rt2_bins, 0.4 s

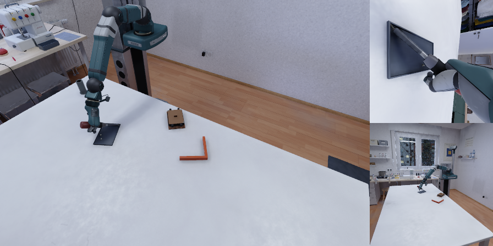R 210 -725 30, -42 -38 -82, 81 -57 -15, 0, tips 35 65 102, 21 40 64, 5 40 64. Base. Camera 943 -1100 780, -31 63 -71, 89 46 2

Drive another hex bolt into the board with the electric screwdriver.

0 139 123 130 133 142 146 255 128 128 128 128 128 128 128 128 128 128 128 128
